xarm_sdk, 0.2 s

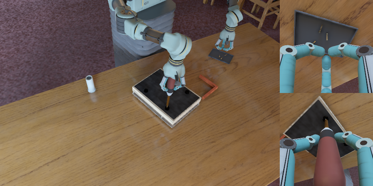R 645 -337 234, -1 -2 -100, -91 -41 1, 25, tips 0 -21 145, 23 12 146, -13 7 143. L 517 284 60, 0 0 -100, -43 -90 0, 9, tips 0 12 133, 11 -6 133, -11 -6 132. Base. Camera 1080 -875 1002, -49 40 -77, 62 78 1
right.set_servo_cartesian([644.9, -337.2, 234.1, 179.2, -0.8, -65.6])
right.set_gripper_position(151)
right.move_thumb(0.0, -21.4, 144.6)
right.move_index(22.9, 11.8, 145.7)
right.move_middle(-13.1, 6.8, 143.2)
left.set_servo_cartesian([517.0, 283.8, 59.6, 179.9, -0.1, -25.5])
left.set_gripper_position(52)
left.move_thumb(0.0, 12.3, 132.6)
left.move_index(10.8, -5.9, 132.8)
left.move_middle(-10.9, -6.2, 132.5)
base.move(0.0, 0.0, 0.0)

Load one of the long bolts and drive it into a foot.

right.set_servo_cartesian([645.4, -334.8, 230.7, 179.2, -0.8, -65.6])
right.set_gripper_position(62)
right.move_thumb(2.0, 1.6, 131.6)
right.move_index(-8.2, -15.1, 119.8)
right.move_middle(-0.9, 0.2, 135.3)
left.set_servo_cartesian([517.1, 283.8, 59.8, 180.0, -0.1, -25.5])
left.set_gripper_position(54)
left.move_thumb(0.0, 11.8, 132.4)
left.move_index(10.4, -5.6, 132.4)
left.move_middle(-10.5, -5.8, 132.1)
base.move(0.1, 0.1, 0.0)
